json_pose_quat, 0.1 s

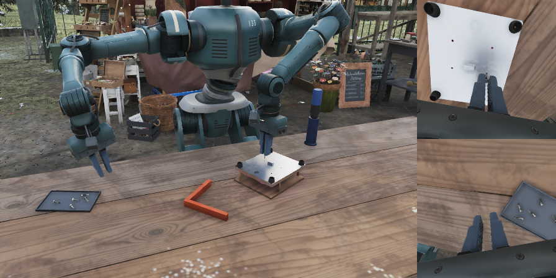R 392 -504 93, -7 21 -97, 29 -93 -22, 14. L 421 -21 87, 0 0 -100, -94 -35 0, 6. Base. Camera 1269 -522 557, -86 31 -41, 34 94 0
{"right": {"position": [0.392, -0.504, 0.093], "rotation": [0.111, -0.982, -0.150, 0.020], "gripper": 0.014}, "left": {"position": [0.421, -0.021, 0.087], "rotation": [0.001, -0.821, 0.571, 0.000], "gripper": 0.006}, "base": [0.000, 0.000, 0.000]}

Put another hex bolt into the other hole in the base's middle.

{"right": {"position": [0.390, -0.534, 0.088], "rotation": [0.082, -0.970, -0.228, 0.015]}, "left": {"gripper": 0.000}}
